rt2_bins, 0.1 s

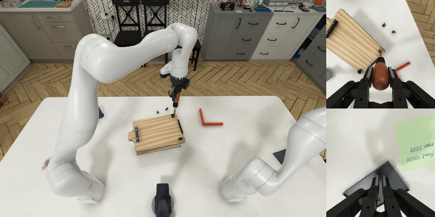R 255 -743 790, 0 0 -100, -37 -93 0, 6. L 457 -74 1027, 0 1 -100, 83 -56 0, 34. Camera -84 -1 1581, 63 -1 -77, -1 -100 0

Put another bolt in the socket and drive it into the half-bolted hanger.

0 126 128 129 128 128 128 255 128 128 128 128 128 128 254
